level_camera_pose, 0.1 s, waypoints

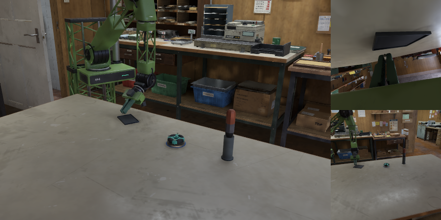R -222 568 1464, -48 57 -66, 81 0 -59, 6. Base. Camera 599, 0 35 94, 100 0 0
R444642616452557434581500441006 B500500500

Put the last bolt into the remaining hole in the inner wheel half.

R445634616452558434581500442000 B501500499
